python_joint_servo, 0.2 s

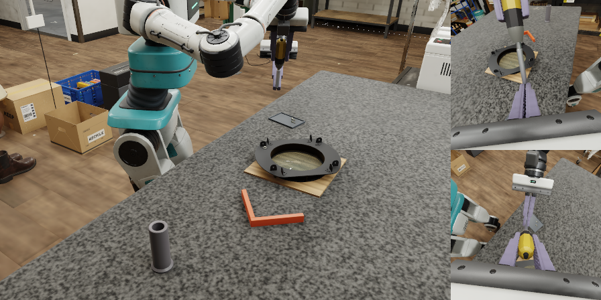R joints 78 44 -60 110 -78 86 -24, 420 -74 1049, 0 50 -87, 100 0 -1, 29. L joints 78 47 -94 109 -71 40 -44, 420 11 921, -1 -74 -67, -100 0 1, 3. Torso joints 373. Base. Camera 377 -1290 1400, -9 87 -49, 99 10 0
right.servo_j([1.356, 0.763, -1.046, 1.928, -1.369, 1.498, -0.412])
right.gripper.move(0.029)
left.servo_j([1.360, 0.829, -1.641, 1.906, -1.235, 0.707, -0.765])
left.gripper.move(0.003)
torso.move(0.373)
base.move(0.000, 0.000, 0.000)

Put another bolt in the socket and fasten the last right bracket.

right.servo_j([1.356, 0.765, -1.044, 1.929, -1.368, 1.497, -0.412])
right.gripper.move(0.019)
left.servo_j([1.358, 0.828, -1.641, 1.905, -1.236, 0.706, -0.766])
left.gripper.move(0.013)
